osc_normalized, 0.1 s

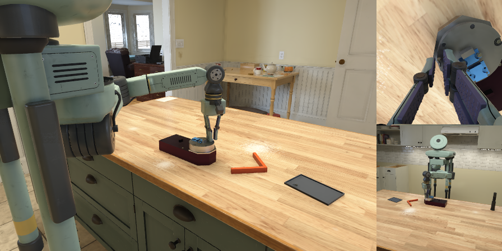R 765 78 854, 0 0 -100, -84 55 0, 12. Base. Camera 0 -513 1222, 69 65 -32, 69 -73 -1

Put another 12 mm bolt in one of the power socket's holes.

[0.003, 0.000, 0.012, 0.000, 0.000, 0.007, 0.80, 0.000, 0.000, 0.000]
